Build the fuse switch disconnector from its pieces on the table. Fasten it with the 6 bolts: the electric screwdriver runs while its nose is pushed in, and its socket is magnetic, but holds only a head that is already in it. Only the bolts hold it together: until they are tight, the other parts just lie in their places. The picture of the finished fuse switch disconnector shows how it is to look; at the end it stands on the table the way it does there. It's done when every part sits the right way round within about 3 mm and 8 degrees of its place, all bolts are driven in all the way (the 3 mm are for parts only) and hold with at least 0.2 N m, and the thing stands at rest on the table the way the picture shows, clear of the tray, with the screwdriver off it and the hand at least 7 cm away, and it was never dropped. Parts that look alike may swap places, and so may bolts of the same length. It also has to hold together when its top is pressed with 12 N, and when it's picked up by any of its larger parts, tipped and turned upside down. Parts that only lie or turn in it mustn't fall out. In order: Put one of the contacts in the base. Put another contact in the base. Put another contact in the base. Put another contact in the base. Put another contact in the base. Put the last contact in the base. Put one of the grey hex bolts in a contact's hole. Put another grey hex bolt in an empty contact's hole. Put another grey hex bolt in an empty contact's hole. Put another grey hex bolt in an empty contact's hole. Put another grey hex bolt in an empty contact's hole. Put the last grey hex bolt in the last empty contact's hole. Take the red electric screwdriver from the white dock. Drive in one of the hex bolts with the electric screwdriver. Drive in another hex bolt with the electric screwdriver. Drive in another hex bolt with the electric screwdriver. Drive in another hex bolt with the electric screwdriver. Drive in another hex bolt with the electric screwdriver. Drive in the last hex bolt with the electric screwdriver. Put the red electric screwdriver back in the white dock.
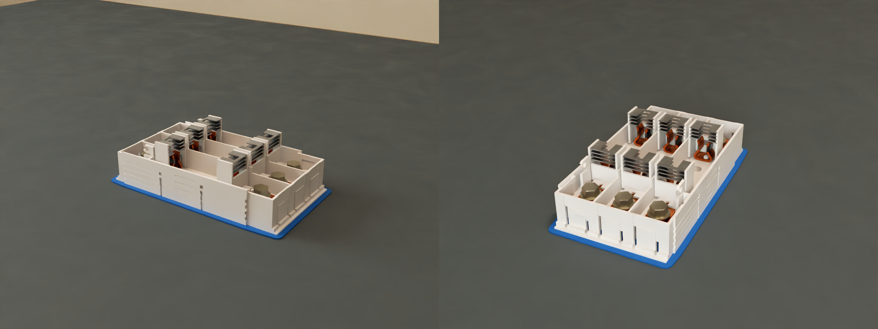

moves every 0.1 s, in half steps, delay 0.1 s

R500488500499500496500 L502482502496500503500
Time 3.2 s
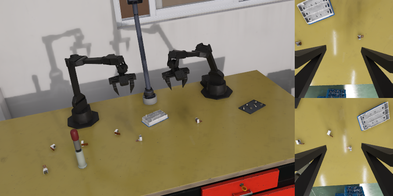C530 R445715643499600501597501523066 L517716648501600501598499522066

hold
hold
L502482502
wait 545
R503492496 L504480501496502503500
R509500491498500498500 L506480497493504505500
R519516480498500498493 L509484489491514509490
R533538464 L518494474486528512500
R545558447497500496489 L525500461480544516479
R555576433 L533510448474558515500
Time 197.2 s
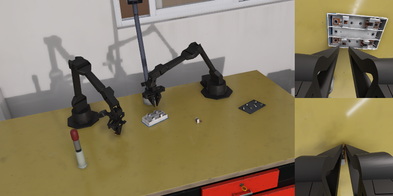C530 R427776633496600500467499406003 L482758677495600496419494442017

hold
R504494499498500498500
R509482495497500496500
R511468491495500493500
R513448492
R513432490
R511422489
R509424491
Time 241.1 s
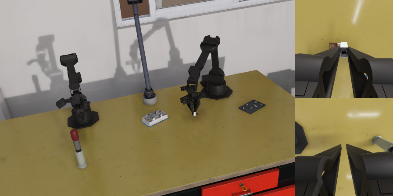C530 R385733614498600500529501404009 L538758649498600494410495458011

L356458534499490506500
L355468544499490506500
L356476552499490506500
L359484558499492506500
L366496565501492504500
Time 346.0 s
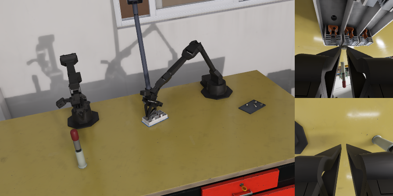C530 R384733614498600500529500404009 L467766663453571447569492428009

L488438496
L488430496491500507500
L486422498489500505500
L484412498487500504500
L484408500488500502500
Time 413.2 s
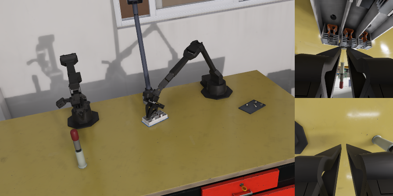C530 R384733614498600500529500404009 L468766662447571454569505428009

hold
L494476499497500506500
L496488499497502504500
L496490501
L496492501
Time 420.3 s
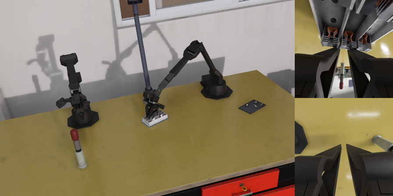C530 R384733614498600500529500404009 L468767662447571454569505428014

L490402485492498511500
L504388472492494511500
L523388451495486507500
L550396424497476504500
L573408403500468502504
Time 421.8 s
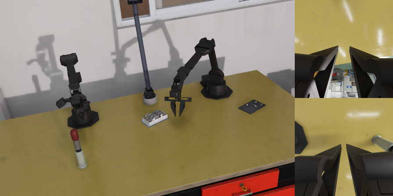C530 R384733614498600500529500404009 L516747625485583447596499472020

L641436458512464502500
L644448464512464502500
L647464475514462502500
L645476483516462502500
L645482489516462502500
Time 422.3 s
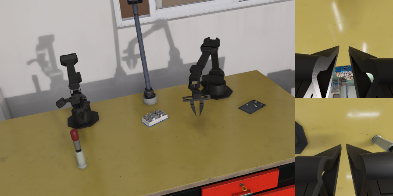C530 R384733614498600500529500404009 L545745619500591458600498497018

L644484495516462504500
L645484503516460504500
L646486511515460506500
L644486521517458506500
L643488529517458506500
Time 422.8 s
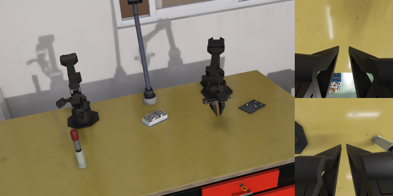C530 R384733614498600500529500404009 L575748619509596474597498525018

L642488539519458509500
L639490546519458511500
L638490554519456513500
L635490562521456513500
L630488570520456515500
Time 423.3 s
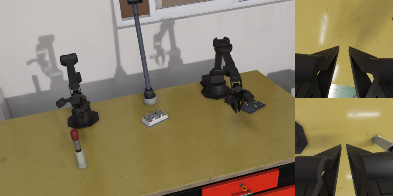C530 R384733614498600500529500404009 L604750627508599493585497552018

L623488579520456517500
L616488586520454519500
L611490595519454521500
L604496600521454523500
L597504604521454527500
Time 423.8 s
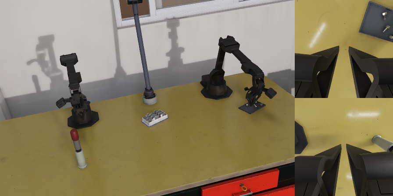C530 R384733614498600500529500404009 L629751644495599511565495576018

L589514604518454529500
L581532603516452532500
L573546606512452534500
L566554610507450537500
L558558612505450539500
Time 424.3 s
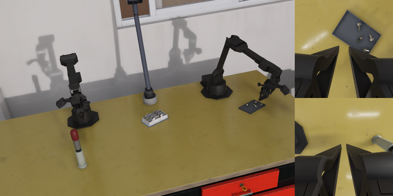C530 R384733614498600500529500404009 L647757665470594517538496592018

L548554611501448538500
L537548606499450536500
L523536588498458530500
L512524562497470522500
L504512535
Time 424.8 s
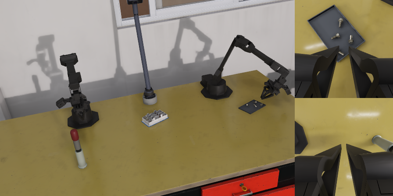C530 R384733614498600500529500404009 L656768686444583503506500600018

L498504514497492506500
hold
hold
hold
hold
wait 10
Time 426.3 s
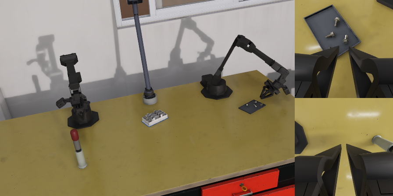C530 R384733614498600500529500404009 L656769689441581500500501600018

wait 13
L500496498498500500500
L498498498498502500500
L494504497498504498500
L486512498500510498500
L478520499500514498500
L470524500500518498500
L470526500500518498500
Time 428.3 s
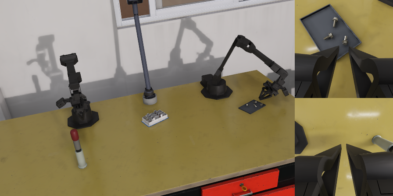C530 R384733614498600500529500404009 L654772689441581503505501600018

L478522501502514498500
L486518500500510498500
L494514501
L498512500
L500508500
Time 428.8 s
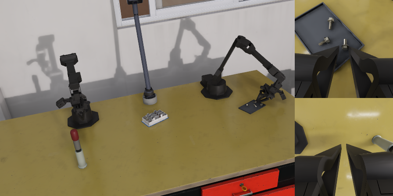C530 R384733614498600500529500404009 L650776689442581507513500599018

L500508498
hold
L500506500
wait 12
L502504500500502498482
hold
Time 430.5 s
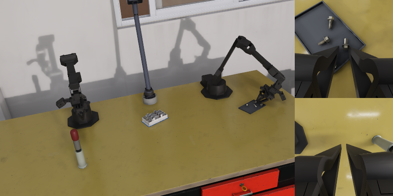C530 R384733614498600500529500404009 L650777689442581508513500599018

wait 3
L503496496498502498500
L507484491495500495500
L509472491
L509458489
L509446491
L509440491
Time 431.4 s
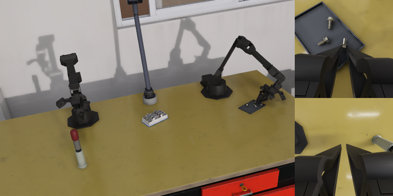C530 R384733614498600500529500404009 L650776689442581508513500599010

L509446491
L509456491
hold
hold
hold
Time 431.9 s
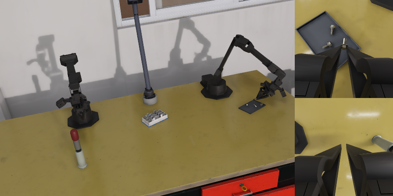C530 R384733614498600500529500404009 L650770689442581508513500599010

hold
hold
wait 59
L508478489495500493500
L504476482493504493500
L499470464487514492500
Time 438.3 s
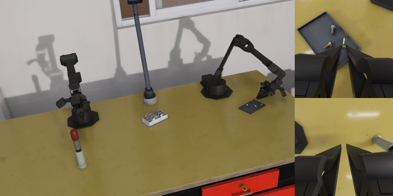C530 R384733614498600500529500404009 L650770689442581507513500599010

L492462434479526491500
L480450403471540490500
L467440379465550489500
L451434366461556489500
L439430367459558491500
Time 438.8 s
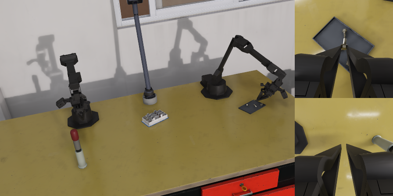C530 R384733614498600500529500404009 L647766678445583509532511594010

L426436371461558493500
L417446380464558497500
L408458385466556500500
L402468388466556502500
L395476393466556502500
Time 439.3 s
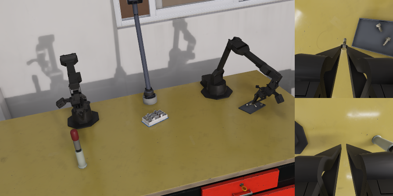C530 R384733614498600500529500404009 L631758653451586510566530569010

L390478397464556501500
L382478404463554503500
L377478409463554503500
L372478417465552505500
L367476424465552505500
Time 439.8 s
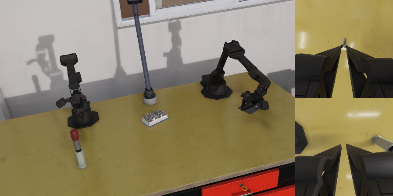C530 R384733614498600500529500404009 L608755635452587510585543530010

L361476433467550508500
L358476443467550508500
L355476453469550508500
L352476460468550510500
L351474470468548510500
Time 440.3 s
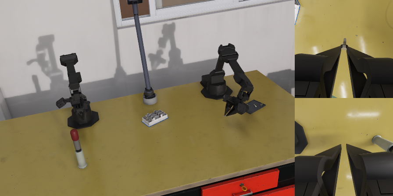C530 R384733614498600500529500404009 L581754624452587510586549488010

L350474478468548512500
L349472486468546512500
L350472492470546514500
L349470500472546514500
L350468509472546514500
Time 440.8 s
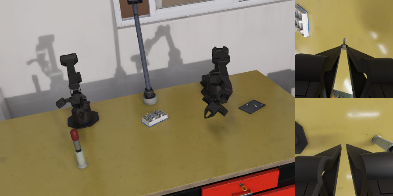C530 R384733614498600500529500404009 L551751621449585511572549451010

L351472517472544516500
L351478525474544517500
L353486531474544517500
L354490539476542517500
L355494546475542519500
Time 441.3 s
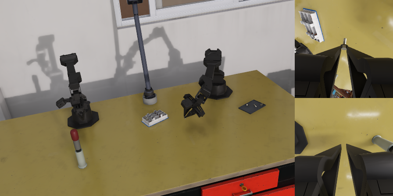C530 R384733614498600500529500404009 L522750626446583515547545424010

L358496552475542519500
L361496558475540519500
L365494563477540519500
L368494569479538521500
L373492574479538521500
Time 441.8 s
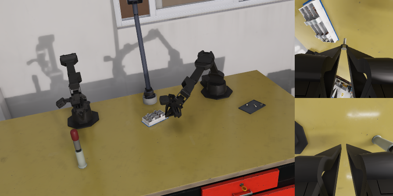C530 R384733614498600500529500404009 L495753638443579520517536408010

L386500572481534520500
L405510566484530516500
L429520549488520513500
L456526527493512509500
L479524509
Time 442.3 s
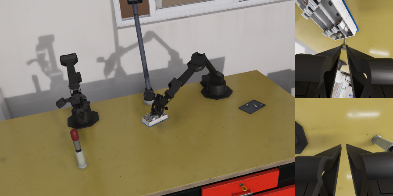C530 R384733614498600500529500404009 L474757653441576527491527404010

L494520499
L498508498
hold
hold
hold
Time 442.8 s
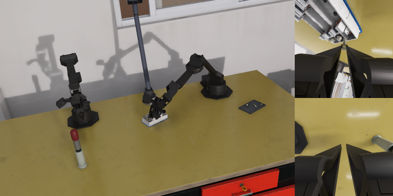C530 R384733614498600500529500404009 L471762654440575527489526404010

hold
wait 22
L499492496
L501498494
L501504492497498504500
L503508492
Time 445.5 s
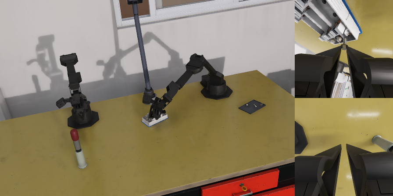C530 R384733614498600500529500404009 L471763654440575527488526404010

L503506494
L501504496
L499500496
L499498496
L499494494
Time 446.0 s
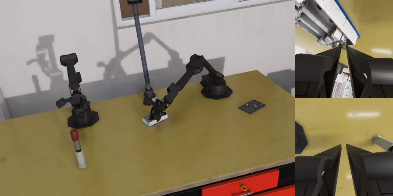C530 R384733614498600500529500404009 L472766654440575527489525404010

L497488490497498504500
L496484487
hold
hold
hold
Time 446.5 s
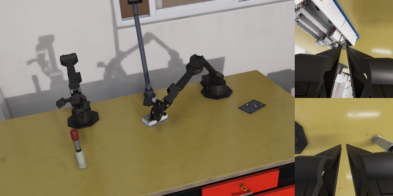C530 R384733614498600500529500404009 L472767653440575527489525404010

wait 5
L495480489
L495472491495498505500
L493460493493498507500
L492452497
L492452499493500507500
hold
L492454501
hold
hold
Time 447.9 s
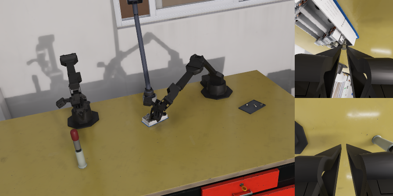C530 R384733614498600500529500404009 L472767653439575526490525404010

hold
hold
hold
hold
hold
hold
hold
L493452495
L493450495
hold
L495450495
L495452495
L494452497
L494454497
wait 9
L492452497
L492452497491500507500
L493452495489500507500
L494452497485500506500
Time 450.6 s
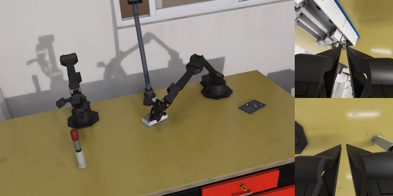C530 R384733614498600500529500404009 L472767654440575526490525404010

L494454497485500506500
L494456499485500506500
L494458499485500506500
hold
L494458497487500508500
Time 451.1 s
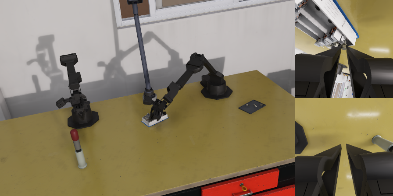C530 R384733614498600500529500404009 L472766654440577522490520403010

hold
L494456497489500509500
L494456497491500507500
hold
hold
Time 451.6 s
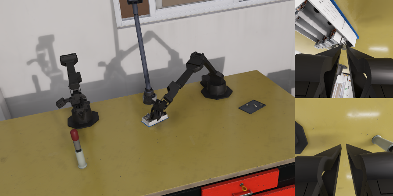C530 R384733614498600500529500404009 L472767654440577520490517402010

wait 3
L493458495
L493468495495500505500
L493474493
L493464495493500505500
L493456495489498507500
L492454497485500508500
L494454497481500508500
L494454497479500509500
L494456497479500507500
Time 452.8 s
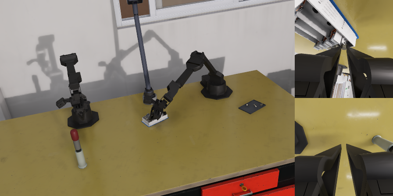C530 R384733614498600500529500404009 L472767654439578516490512401010

L494456497479500507500
L494456497481500508500
hold
L495456495487498508500
L493456495
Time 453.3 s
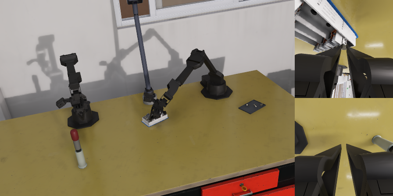C530 R384733614498600500529500404009 L472767655439578510490504401010

hold
L493456495493500507500
hold
hold
hold
hold
hold
L493462495
L493472495495500505500
L493480495497500504500
L493484495
hold
hold
L493484495
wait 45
L493484495497498504514
L493484495497498504504
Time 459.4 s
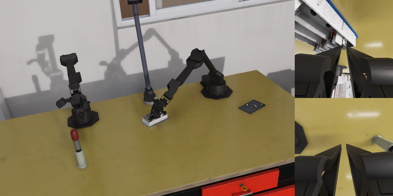C530 R384733614498600500529500404009 L472768655439578509490503401010

L493478495
L493462493495500505500
L491446493493500507500
L491430493
L491414491493498509500
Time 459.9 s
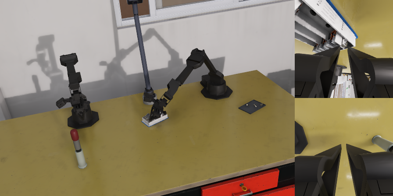C530 R384733614498600500529500404009 L472768655439579509490503401014

L500396482495494509500
L516392468499484510500
L547404446505468507500
L576420425512454504500
L602438413518442502500
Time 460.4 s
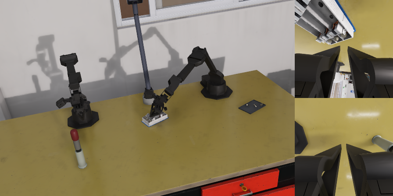C530 R384733614498600500529500404009 L475759652438578507498507400014

L616452412522434503500
L622456417522432503500
L625456422522430505500
L626458428522430505500
L630460434521428507500
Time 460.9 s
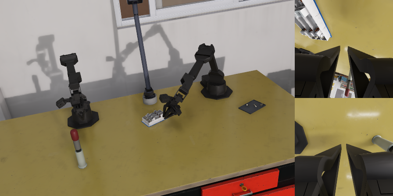C530 R384733614498600500529500404009 L497756636440579494542525413014

L633462441521428507500
L636462447521426509504
L639464454523426511500
L640468460521426511500
L641468468521424513497
